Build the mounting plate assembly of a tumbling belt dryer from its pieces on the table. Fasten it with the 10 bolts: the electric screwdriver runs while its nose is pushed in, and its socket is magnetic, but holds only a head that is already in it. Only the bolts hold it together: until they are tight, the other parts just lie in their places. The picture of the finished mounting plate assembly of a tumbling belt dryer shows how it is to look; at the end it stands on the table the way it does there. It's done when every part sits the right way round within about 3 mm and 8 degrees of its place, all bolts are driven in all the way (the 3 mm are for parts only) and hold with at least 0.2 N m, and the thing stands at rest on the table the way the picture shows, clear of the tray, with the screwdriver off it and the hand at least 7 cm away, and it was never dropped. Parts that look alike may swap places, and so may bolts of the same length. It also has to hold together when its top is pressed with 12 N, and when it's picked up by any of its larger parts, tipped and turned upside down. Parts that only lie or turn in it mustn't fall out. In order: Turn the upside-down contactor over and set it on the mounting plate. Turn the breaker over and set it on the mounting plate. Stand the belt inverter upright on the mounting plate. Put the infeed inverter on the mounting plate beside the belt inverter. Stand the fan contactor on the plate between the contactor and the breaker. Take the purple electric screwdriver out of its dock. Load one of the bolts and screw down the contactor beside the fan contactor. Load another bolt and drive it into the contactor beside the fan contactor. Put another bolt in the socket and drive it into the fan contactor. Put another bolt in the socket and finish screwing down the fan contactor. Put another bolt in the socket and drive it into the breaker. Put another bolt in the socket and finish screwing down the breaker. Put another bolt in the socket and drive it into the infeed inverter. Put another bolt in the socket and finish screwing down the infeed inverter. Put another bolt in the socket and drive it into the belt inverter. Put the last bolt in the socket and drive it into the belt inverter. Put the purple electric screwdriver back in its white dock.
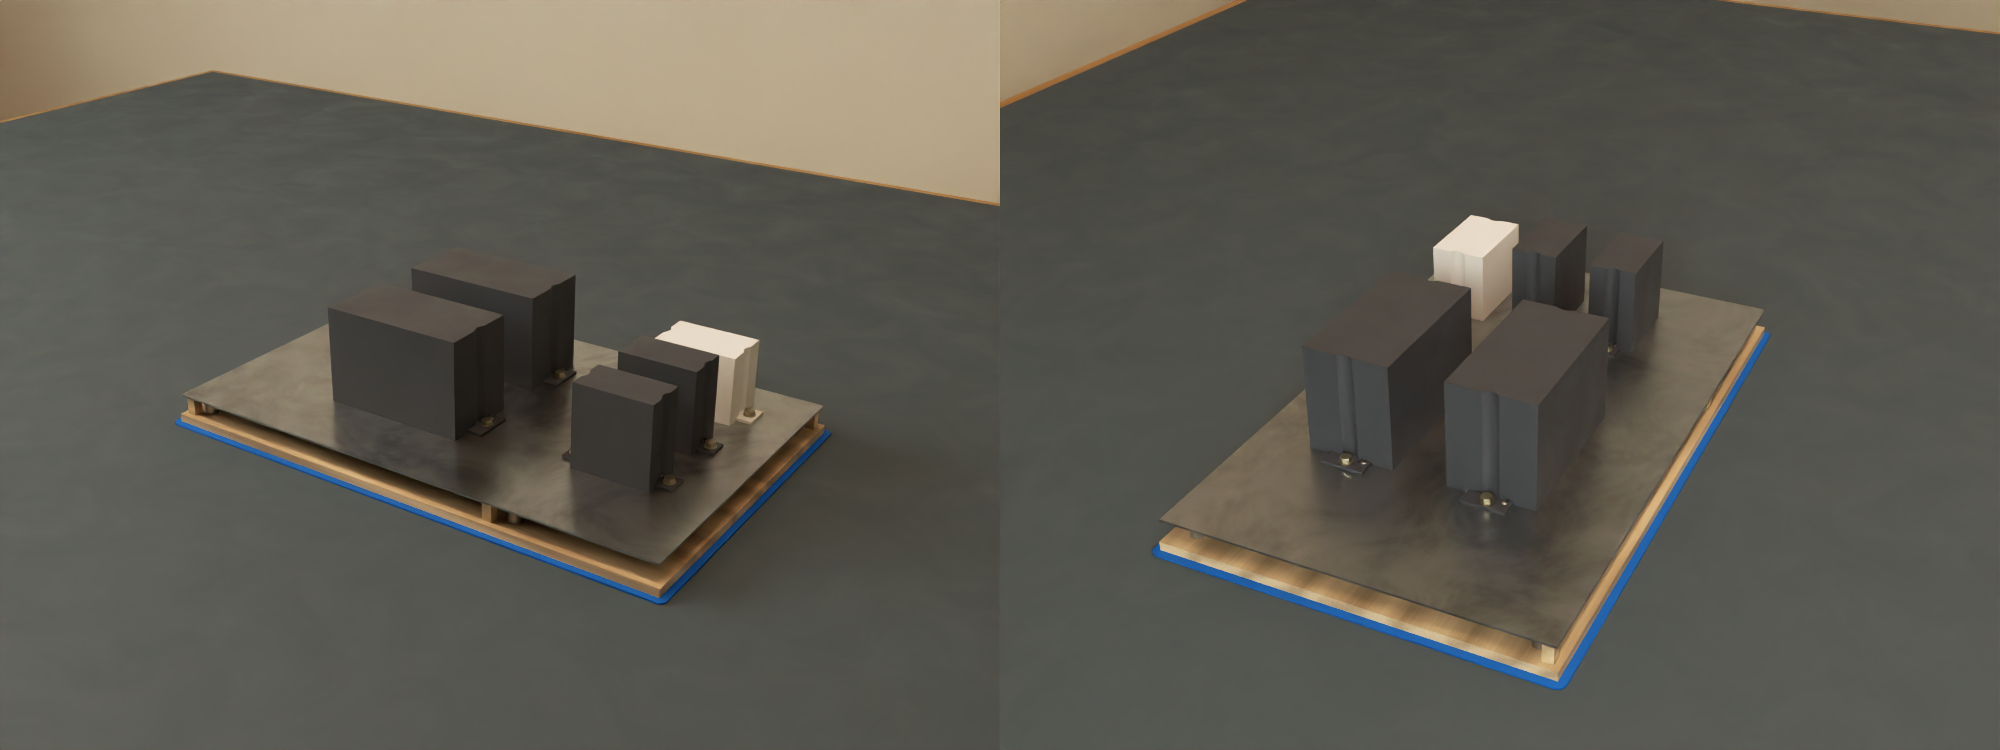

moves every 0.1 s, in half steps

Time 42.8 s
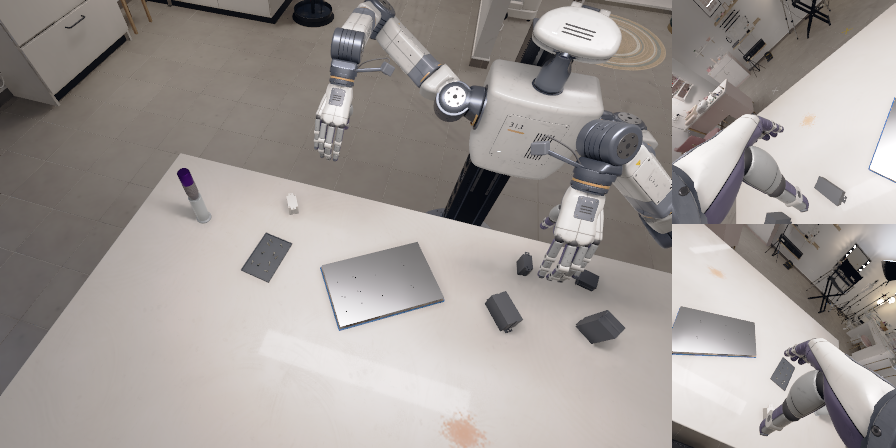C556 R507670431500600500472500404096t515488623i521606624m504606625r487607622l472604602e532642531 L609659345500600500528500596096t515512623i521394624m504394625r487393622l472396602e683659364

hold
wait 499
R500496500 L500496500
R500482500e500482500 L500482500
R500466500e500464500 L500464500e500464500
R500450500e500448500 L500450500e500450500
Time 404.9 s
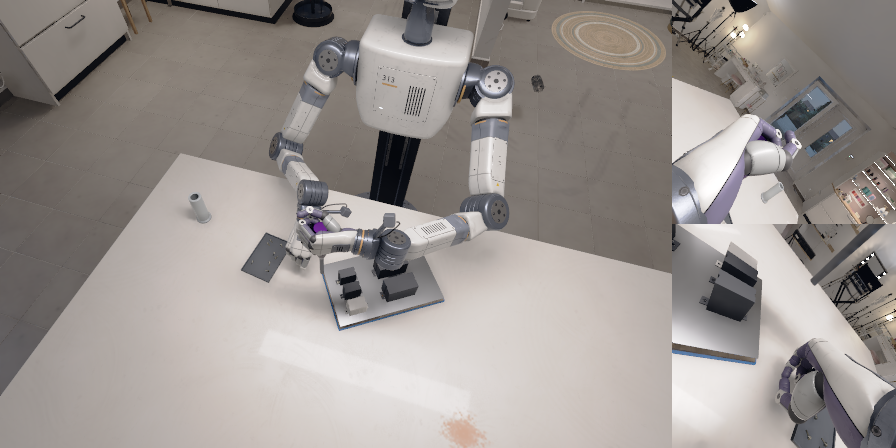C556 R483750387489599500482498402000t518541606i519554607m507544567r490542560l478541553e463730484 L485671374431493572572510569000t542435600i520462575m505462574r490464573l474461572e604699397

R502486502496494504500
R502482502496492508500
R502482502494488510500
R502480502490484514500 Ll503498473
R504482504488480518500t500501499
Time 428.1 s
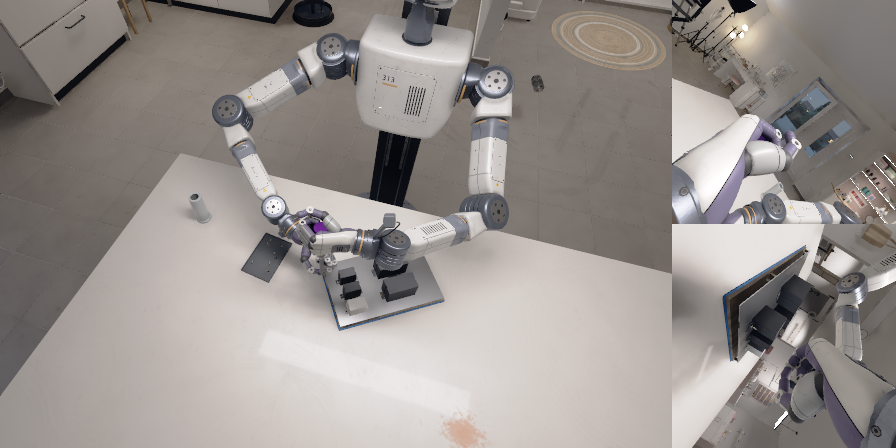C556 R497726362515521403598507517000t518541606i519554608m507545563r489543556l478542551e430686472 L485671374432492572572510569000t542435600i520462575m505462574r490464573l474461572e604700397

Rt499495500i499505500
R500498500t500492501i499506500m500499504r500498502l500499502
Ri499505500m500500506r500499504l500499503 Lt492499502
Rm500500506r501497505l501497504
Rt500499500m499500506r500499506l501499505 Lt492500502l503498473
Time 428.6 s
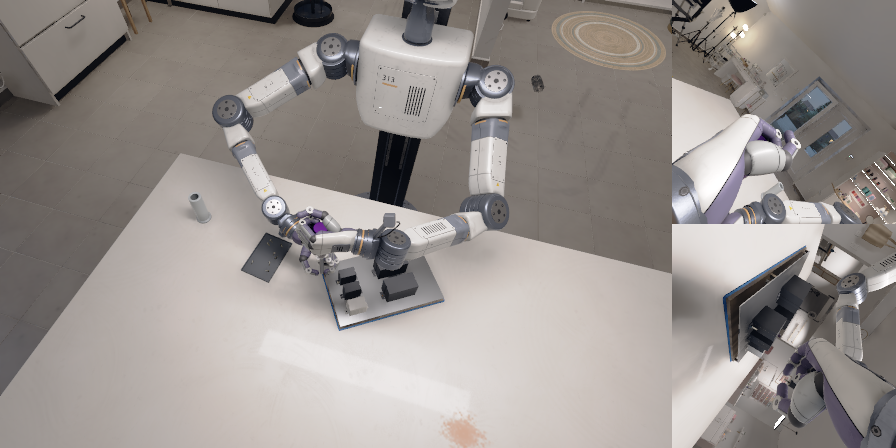C556 R497726362515521403598507517005t517533607i518561607m507544568r490541560l478540554e430686472 L485671374431493572572510569000t542434600i520462575m505462574r490464573l474462572e604699397

Rm499499505
Rr500501503l500501503
R500502500m500500502r500500502l500500502 L500496500
R502504502r500500502 L498490500
R500508506 L498478502t493500502
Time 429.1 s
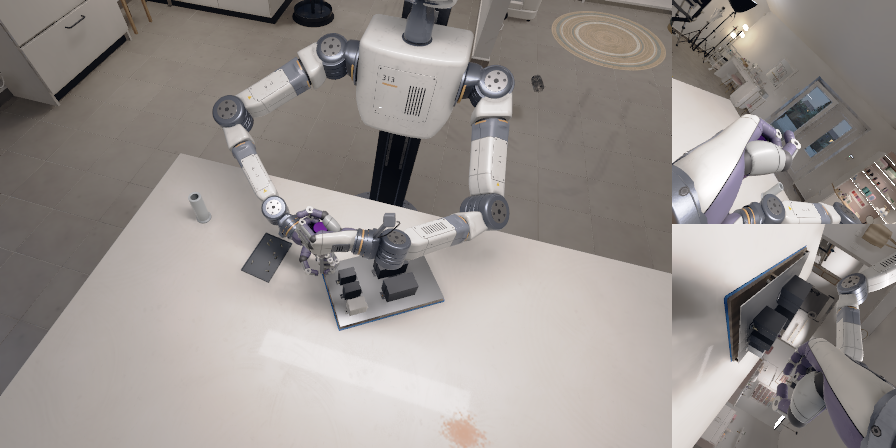C556 R497726362515521403598507517005t517533607i518562608m506543573r490540565l478539559e430686472 L485670374431493572572510569000t541434600i520462575m505462574r490464573l475461572e604699397

R498508510 L500464502
R490502516504500502500 L504460504
R484490518506500502500i500499500 L508466506i502496478
R474470514510502506500t500502499i500498499 L516494510e522496496
R462454508516502508500t501504498i501496498m500500498r500500497l501500498 L524524514
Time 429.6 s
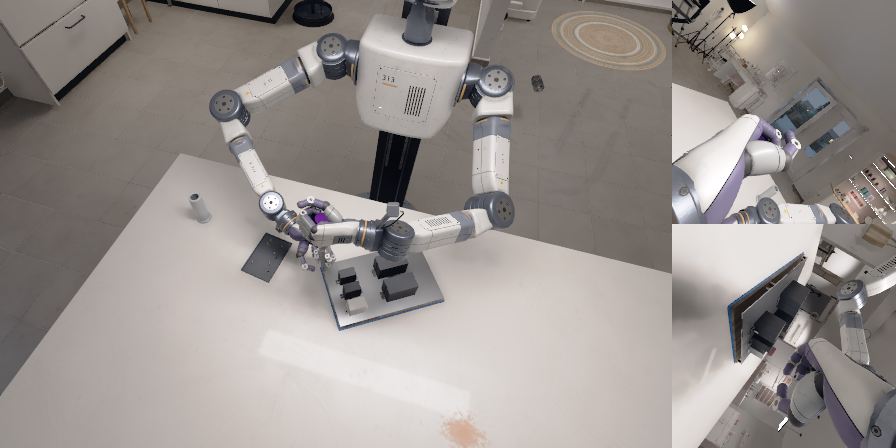C556 R494725365514525404598508517004t517533606i518561608m506543574r490540566l478539559e427682474 L486663375431493572572510569000t542435600i520462575m505462574r490464573l475461572e606696395

R450434497522504512500t501506497i501495498m500500497 L532556518i501496478
R440424491528504514500m500500497r500500497l501500497e490362484 L534572518e536546526
R434418485530506516500t499497502i499502502m500500502r500500502l500500502 L530578516
R434420483530506516500m500500502r500500502l500500502 L522574512
R438426483528506514500m500500502r500500502 L514568508
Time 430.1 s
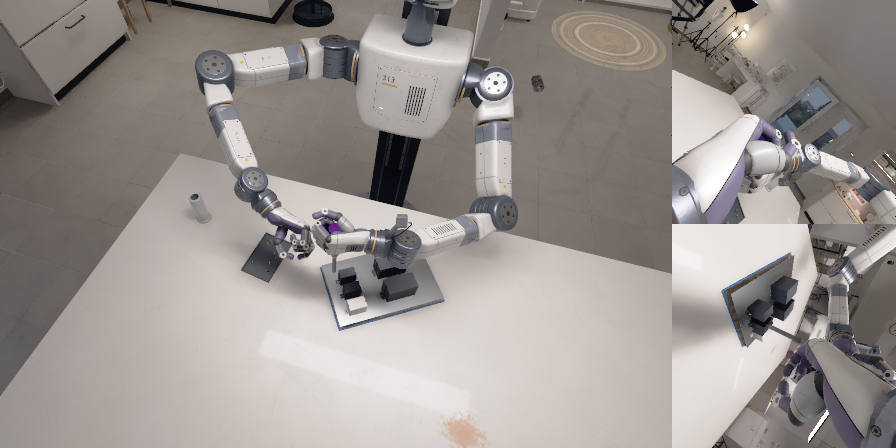C556 R479708363506547412597516516001t517535606i518560608m506543573r490540565l479539559e425649471 L494680379431493572572510569000t542435600i520462574m505462574r490464573l475461572e613707401

R444434487524506512500i500501500m500501502r500500501l500500501 L508560504498500498500
R458450489520504510500t500499500 L504548504m501497478
R472466494514502506500m500500501 L502536502m501497477e500512510
R486482496508502504500 L502522502
L502514500
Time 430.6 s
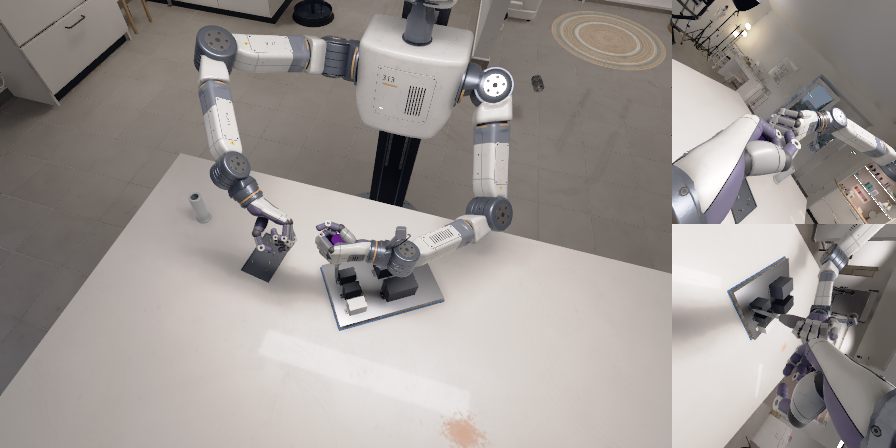C556 R469697362500560420597521516004t517533607i518561608m506543574r490540566l479539559e429634469 L495692380431493572572510569000t542435600i520462574m505462574r490464573l475461572e614712406

L500506500m501497478
L500502500t493500501m501497477
Li500496478l502499473
Lm501497478
hold
hold
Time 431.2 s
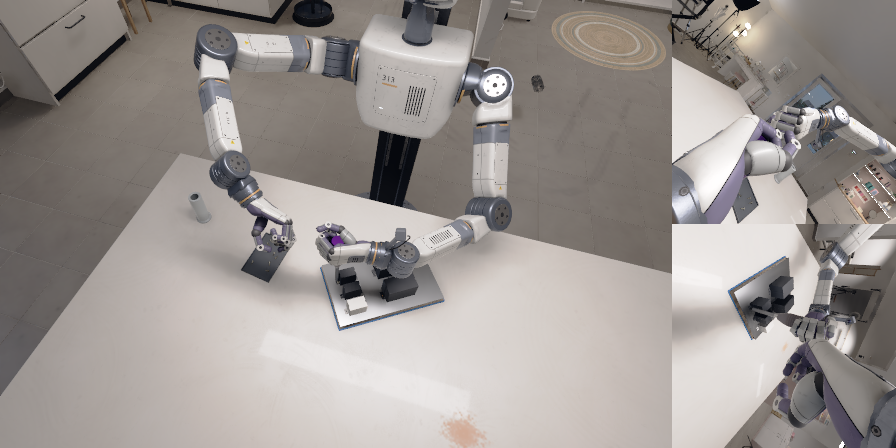C556 R469697361500560420596521515004t517533607i518561608m506543574r490540566l479539560e429634469 L495693380431493572572510569000t542435600i520462574m505462574r490464573l475462572e613713406

Lm501497477
hold
Li501496478
Lt493501502m501497478l503498473
Lm501497477
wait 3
Lm501497478
Lm501497477
Lm501497478
Lt492500502
Lm501497477
hold
Lt493499502i501496478m501497478
Lm501497477
Lm501497478
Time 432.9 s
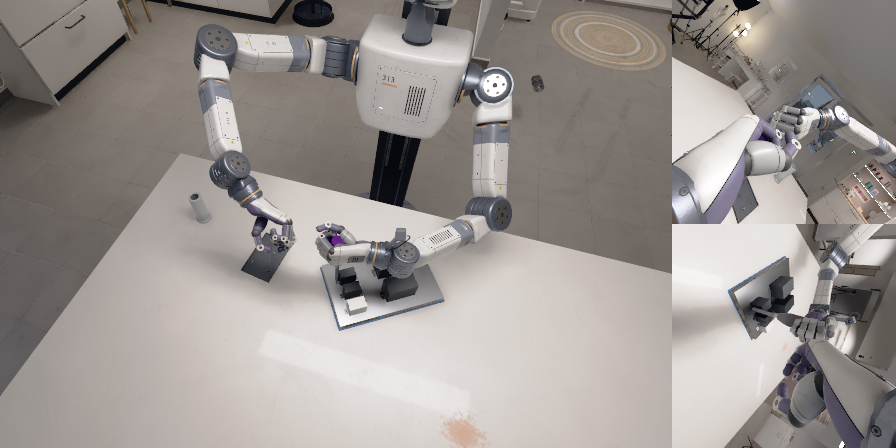C556 R469697361500560420596521515004t517533607i518561608m506543574r490540566l479539560e429634469 L495693380431493572572510569000t542435601i520462574m505462574r490464572l475462572e614713406

Lm501497477
Lm501497478
Lt492499500m501497477
Lm501497478
Lm501497477
Lm501497478
Lm501497477
Lm501497478l502498473
Lt493500501m501497477
Lm501497478
Lm501497477
Lm501497478
Lt493500502m501497477
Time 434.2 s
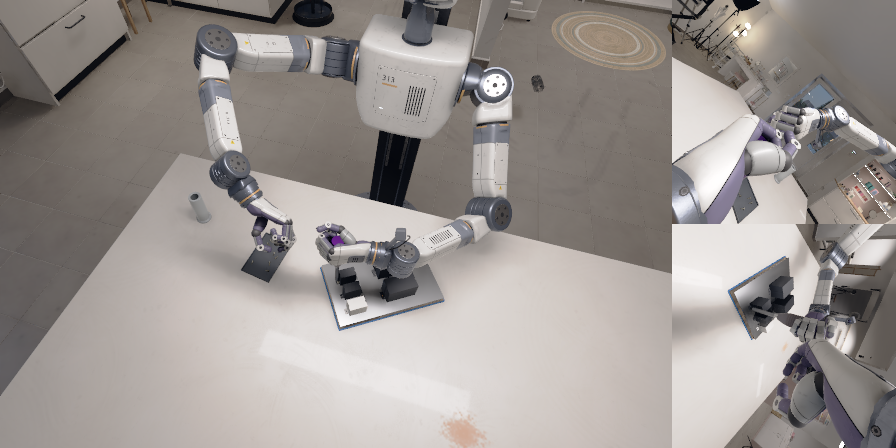C556 R469697361500560420596521515004t517533607i518561608m506543574r490540566l479539560e429634469 L495693380431493572572510569000t541435600i520462574m505462574r490464572l475462572e613713406

Lm501497478
Lm501497477
Lm501497478
Lm501497477
Lm501497478
Lm501497477
Lm501497478
Lm501497477
Lm501497478
Lm501497477l503498473
Lm501497478
Lm501497477
Lm501497478
Lm501497477
Lm501497478
Lm501497477
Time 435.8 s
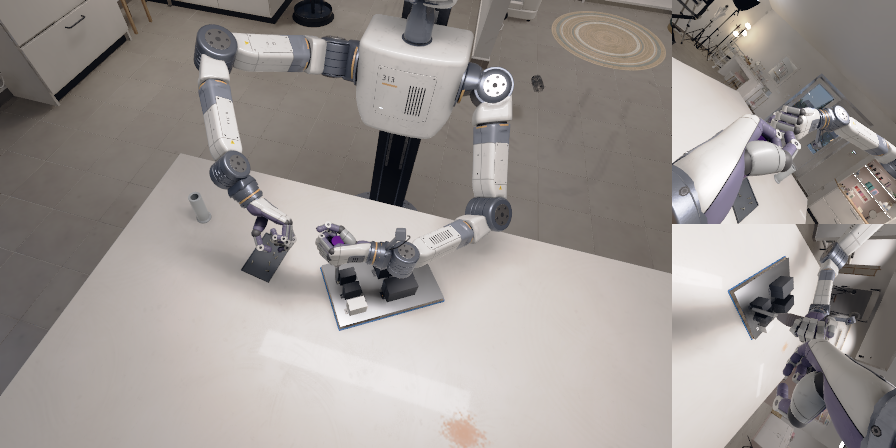C556 R469697361500560420596521515004t517533607i518561608m506543574r490540566l479539560e429634469 L495693380431493572572510569000t541435600i520462574m505462574r490464572l475461572e613713406

L502500500m501497478
Lm501497477
L504502498m501497478
L504502498m501497477
L502504500m501497478
L500502500m501497477l502498473
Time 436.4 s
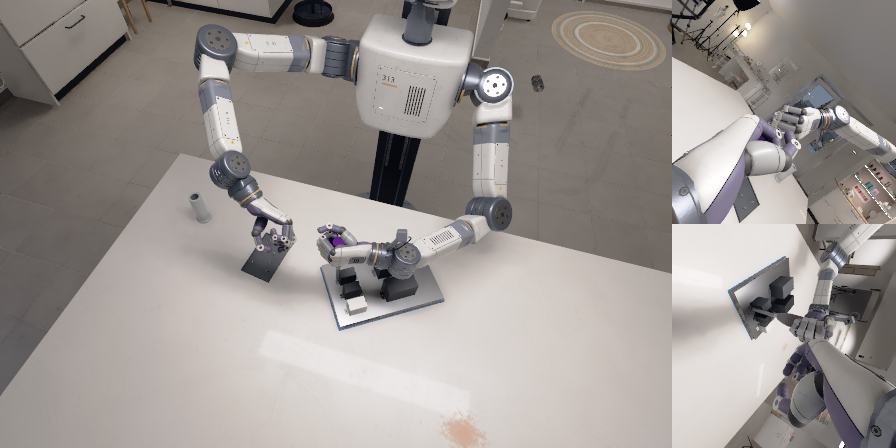C556 R469697361500560420596521515004t517533607i518561608m506543574r490540566l479539560e429634469 L496694379431493572572510569000t541435600i520462574m505462574r490464572l475461572e614713406

L500504500m501497478
L500506500m501497477
L500508500m501497478
Lm501497477
L500500500m501497478
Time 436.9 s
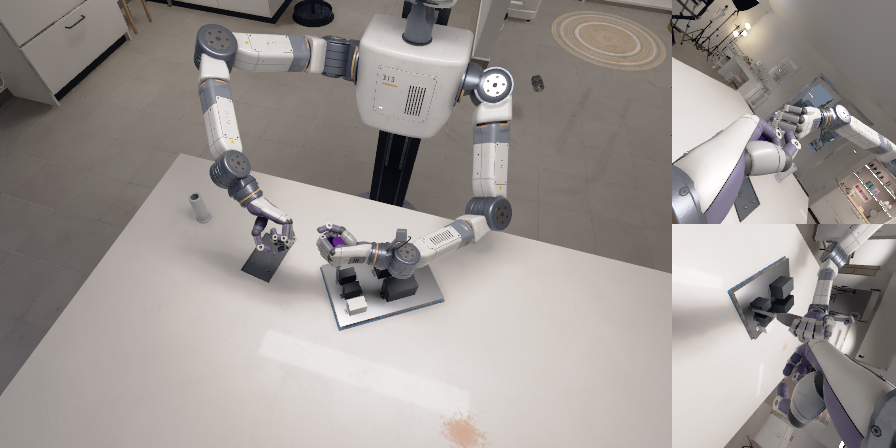C556 R469697362500560420596521515004t517533607i518561608m506543574r490540566l479539560e429634469 L496694379431494572572510569000t541435600i520462574m505462574r490464572l475462572e614713406

L502500500m501497477
Lm501497478
Lm501497477
Lm501497478
Lm501497477
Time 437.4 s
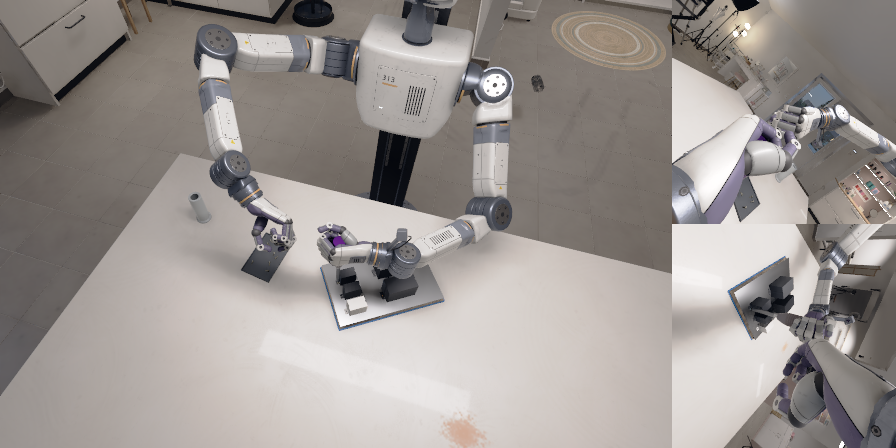C556 R469697362500560420596521515004t517533607i518561608m506543574r490540566l479539560e429634469 L496694380431494572572510569000t541435600i520462574m505462574r490464572l475462572e614713406

Lm501497478
Lm501497477
L502502498500500500500m501497478
Lm501497477
Lm501497478
